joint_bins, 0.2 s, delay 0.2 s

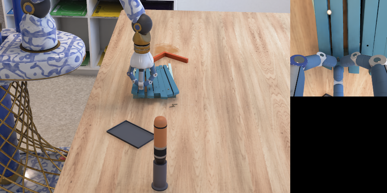R joints 14 39 -5 109 6 32 6, 478 -133 49, -1 0 -100, 88 -48 -1, 9, tips 0 -13 133, 11 6 133, -11 6 133. Torso joints 521. Base. Camera 615 -1759 903, -7 87 -48, 100 8 0

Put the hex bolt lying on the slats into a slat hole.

128 128 128 128 128 128 128 16 128 128 128 128 128 128 128 128 128 128 128 128 128
